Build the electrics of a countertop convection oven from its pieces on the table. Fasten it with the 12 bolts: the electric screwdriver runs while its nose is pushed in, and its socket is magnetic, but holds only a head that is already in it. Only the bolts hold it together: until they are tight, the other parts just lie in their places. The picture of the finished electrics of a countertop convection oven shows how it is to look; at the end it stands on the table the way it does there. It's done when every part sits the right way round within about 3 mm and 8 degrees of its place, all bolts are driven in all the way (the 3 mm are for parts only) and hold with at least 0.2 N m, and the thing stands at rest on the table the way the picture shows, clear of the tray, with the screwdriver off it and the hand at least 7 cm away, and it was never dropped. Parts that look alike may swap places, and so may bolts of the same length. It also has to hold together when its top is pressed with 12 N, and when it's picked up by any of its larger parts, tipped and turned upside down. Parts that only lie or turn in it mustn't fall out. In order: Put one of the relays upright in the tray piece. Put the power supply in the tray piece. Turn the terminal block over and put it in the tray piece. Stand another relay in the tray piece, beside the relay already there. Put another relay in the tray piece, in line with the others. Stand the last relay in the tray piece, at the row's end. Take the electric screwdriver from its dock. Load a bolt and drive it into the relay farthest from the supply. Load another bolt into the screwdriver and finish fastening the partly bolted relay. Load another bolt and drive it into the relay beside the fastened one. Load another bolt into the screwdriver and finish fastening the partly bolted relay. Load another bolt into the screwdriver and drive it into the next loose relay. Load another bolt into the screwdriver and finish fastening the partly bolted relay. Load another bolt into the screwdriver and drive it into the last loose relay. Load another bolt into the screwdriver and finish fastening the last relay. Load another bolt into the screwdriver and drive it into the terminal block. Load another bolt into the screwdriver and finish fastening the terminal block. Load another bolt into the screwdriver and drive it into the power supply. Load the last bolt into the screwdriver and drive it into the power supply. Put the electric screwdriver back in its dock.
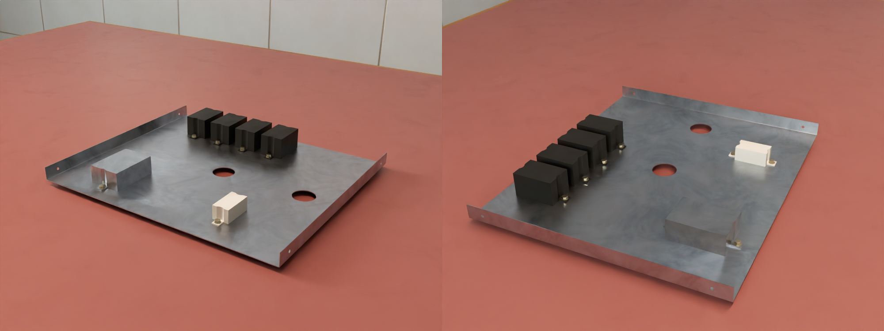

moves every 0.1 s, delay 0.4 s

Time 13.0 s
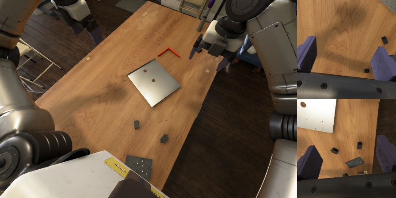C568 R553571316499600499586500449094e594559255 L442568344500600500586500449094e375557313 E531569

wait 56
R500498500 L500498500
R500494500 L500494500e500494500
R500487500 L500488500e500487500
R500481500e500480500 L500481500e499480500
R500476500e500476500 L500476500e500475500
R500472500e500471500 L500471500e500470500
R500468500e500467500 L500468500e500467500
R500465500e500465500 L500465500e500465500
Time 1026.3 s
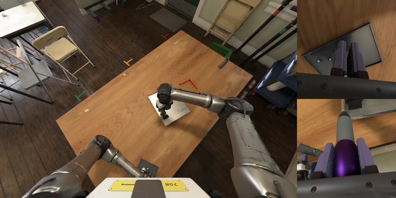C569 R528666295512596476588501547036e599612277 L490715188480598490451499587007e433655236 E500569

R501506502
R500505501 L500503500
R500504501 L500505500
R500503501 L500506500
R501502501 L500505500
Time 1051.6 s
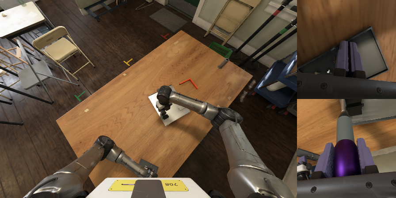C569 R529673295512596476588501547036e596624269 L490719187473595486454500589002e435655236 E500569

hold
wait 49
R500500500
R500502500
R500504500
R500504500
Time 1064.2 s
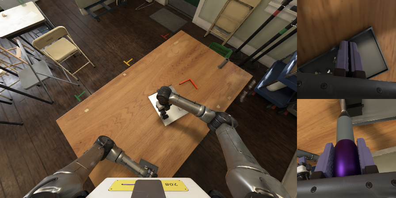C569 R528674295512596476588501548036e594629266 L490719187473595486454500589002e435655236 E500569

R500498501
hold
hold
hold
hold
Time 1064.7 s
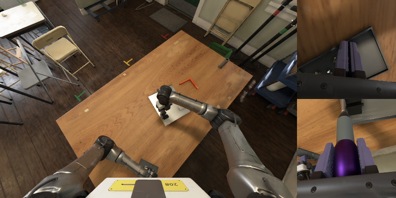C569 R528672295512596476588501547036e595626268 L490719187473595486454500589002e435655236 E500569

hold
hold
hold
hold
hold
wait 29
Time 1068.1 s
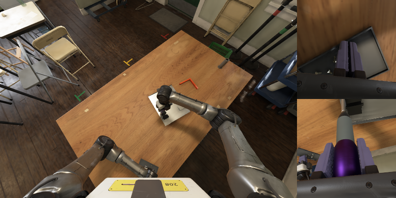C569 R528672295512596476588501547036e595626268 L490719187473595486454500589002e435655236 E500569

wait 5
R500498500e502494504 L500498500
R501495500 L500493501
R501492501e504489507 L502487504500496500500e493499500
R500489500e504488508 L503484509501490499500
R500485500e505484510 L504485516502480498500
R500482499500502500500e506482511 L506489525503470498500
R500481499501505500500 L508493532502462499500
R500482498502508500500 L508496536501457500500
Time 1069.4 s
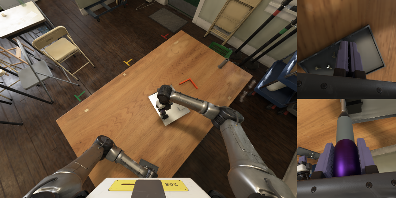C569 R529670295511596476588501547036e597622271 L490714189474595485448500585002e433655236 E500569

R500485495502513500500e508492501 L508498536500455501500
R501488493503517500500e511489501 L507499535499455502500
R501490491504522500500 L507499534497456504500
R501492490504525500500 L506500535496456505500
R501493489503527501500 L506499535494456507500
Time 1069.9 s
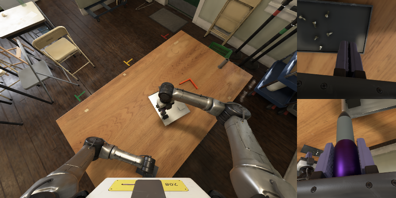C569 R529661293508597477594500534036e600616273 L495711207491596473403498525002e420653234 E500569

R501492489503528501500e511503490 L507498535492456508500
R501492489502529501500 L508497535491456509500
R500492489502528501500 L507498533490456510500
R500493488501528502500 L505499532488457512500
R500493488500529502500 L506498531487458512500
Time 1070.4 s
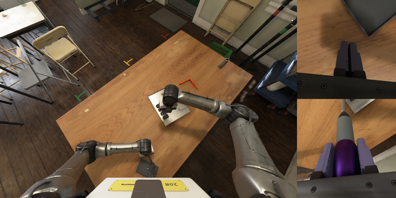C569 R529657288500598482600499493036e606616269 L498710223504593463411486456002e416654229 E500569

R501493489499529502500 L507498532486459513500
R501493489499529502500 L506500532485459514500
R501493488498528503500 L506500531484459515500
R501493488498528503500 L505500530483460515500
R500494491497526502500 L505498532482460516500
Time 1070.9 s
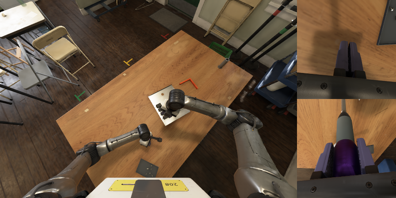C569 R529653282488598486580501440036e611620263 L501709242521585451479455413002e420656226 E500569

R498495494497523502500 L505497533481461516500
R495496498498519502500 L506496532480462516500e523502503
R493497501498515502500 L507497530479462516500
R491498505499510501500 L507497529478462516500
R490500508499506501500e492502507 L505497531477463516500
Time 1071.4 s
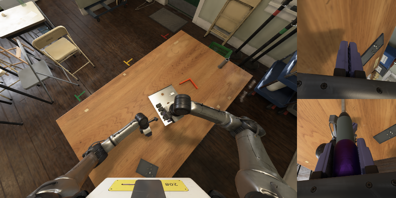C569 R529650277479597490544500410036e614623256 L504708259536575445551435444002e429657227 E500569

R489501511 L505496531476463516500
R490501511 L506497531475464516500
R491501509 L505498530474465515500
R493502508 L505498530474465514500
R495501506 L506498527474466514500
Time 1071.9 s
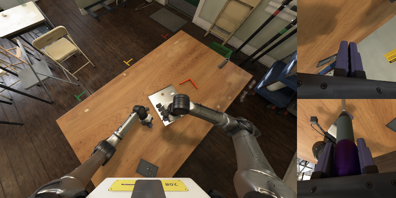C569 R525650280476597491532499405036e610625257 L506706273552566446582444511002e440657230 E500569

R497500503 L508499523476470512500
L513500515480476509500
L517500507486483507500
R500499500 L520499498492490504500
L519499493
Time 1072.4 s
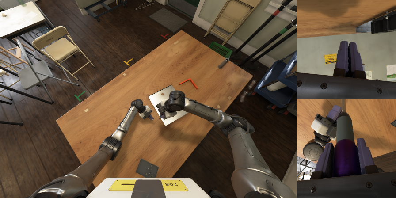C569 R521651283476597491532499405036e607626260 L510705287568557454564485575002e449655236 E500569

L514499492
L508500495500500500500
L504500499
hold
hold
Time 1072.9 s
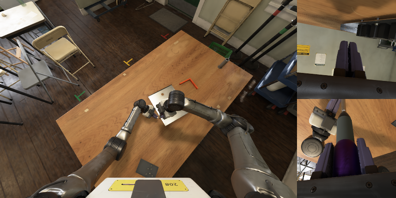C569 R521651283476597491532499405036e606626260 L518705286572555458551500586002e455655234 E500569

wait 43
R500499501
R499501502
R498503503
R498505503
R498505503
R498504502 L500499500
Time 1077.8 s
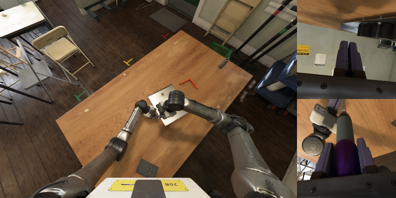C569 R521651284476597491532499405036e606626260 L519705286572555458551500586002e456655234 E500569

R499502501
R500501501
R501501501
R500502501
hold
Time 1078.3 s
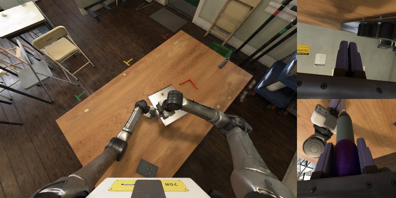C569 R520654285476597491532499405036e605627260 L519705286572555458551500586002e456655234 E500569

hold
hold
hold
hold
hold
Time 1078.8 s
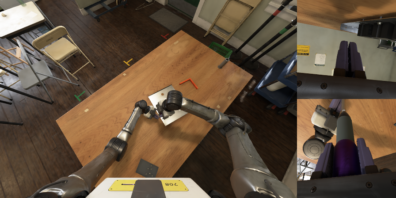C569 R520655285476597491532499405036e605627260 L519705286572555458551500586002e456655234 E500569

hold
hold
hold
L500499500
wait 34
R500499499
hold
hold
hold
hold
hold
hold
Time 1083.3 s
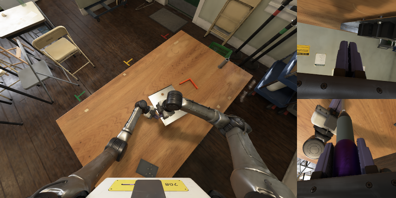C569 R520655285476597491532499405036e605627260 L519705286572555458551500586002e456655234 E500569

hold
hold
hold
hold
hold
hold
hold
hold
hold
hold
hold
hold
hold
hold
hold
hold
hold
hold
hold
hold
hold
hold
hold
R500500500
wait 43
R499499500500497500500
R499500500500492500500
R499500500500484500500
R500500500500475500500
R501500499500468500500
R501500499500465500500
R502500498500463500500
R502499498501462500500
